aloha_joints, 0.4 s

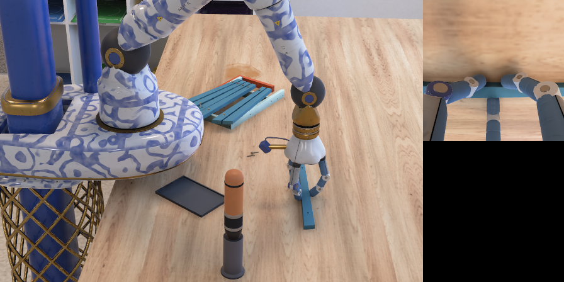R joints 18 42 9 115 -14 23 -59, 470 -77 15, 2 0 -100, 49 87 1, 25, tips 0 -20 146, 17 10 146, -19 11 147. Torso joints 521. Base. Camera 354 -1466 903, -6 87 -48, 100 7 0
[0.312, 0.730, 0.148, 2.010, -0.249, 0.400, -1.027, 0.18, 0.000, -0.020, 0.146, 0.017, 0.010, 0.146, -0.019, 0.011, 0.147, 0.521, 0.000, 0.000, 0.000]

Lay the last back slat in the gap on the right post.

[0.311, 0.638, 0.174, 2.052, -0.229, 0.450, -1.020, 0.07, 0.000, -0.017, 0.146, 0.015, 0.009, 0.145, -0.014, 0.007, 0.145, 0.521, 0.000, 0.000, 0.000]
